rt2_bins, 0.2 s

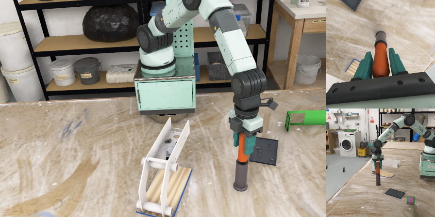R 479 258 937, 0 0 -100, 85 52 0, 39. Camera 1247 88 1579, -84 -8 -54, -4 100 -8

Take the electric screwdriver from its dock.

0 128 128 128 128 128 128 255
